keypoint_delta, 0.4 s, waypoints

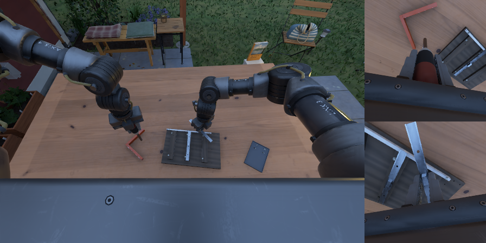R 99 679 343, 0 100 -1, 77 1 63, 14. L -208 542 275, 0 100 1, 94 0 34, 31. Base. Head 0 60. Camera 755, 0 87 50, 100 0 0

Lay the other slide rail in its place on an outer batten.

R416500465498500516500499487 L499499499481500494520500508 B500500501 E501500
